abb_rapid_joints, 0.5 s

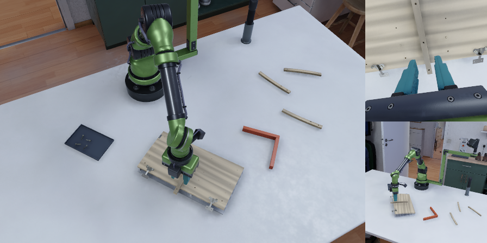R joints 2 34 -10 92 -10 64 23, 458 -74 80, 0 0 -100, 81 59 0, 33. Camera 854 -260 967, -53 26 -81, 45 90 0
MoveAbsJ [2.1,34.5,-9.9,91.7,-10.3,63.8,22.5], vmax, fine, tool0;
g_MoveTo 32.6;

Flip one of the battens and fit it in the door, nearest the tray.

MoveAbsJ [1.8,37.1,-9.4,93.3,-8.3,58.7,23.9], vmax, fine, tool0;
g_MoveTo 20.0;
